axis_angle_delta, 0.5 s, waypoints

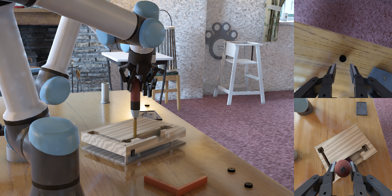R 372 -72 244, 3 47 -88, 100 -7 0, 33. L 633 573 72, -1 -1 -100, 26 -97 0, 35. Camera -56 -1439 525, 32 92 -22, 95 -32 2

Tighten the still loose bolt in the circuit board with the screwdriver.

right position: 0.0 0.0 0.1; rotation: 0.81 0.57 0.11 0.1; gripper: 2.3
left position: 0.0 0.0 0.0
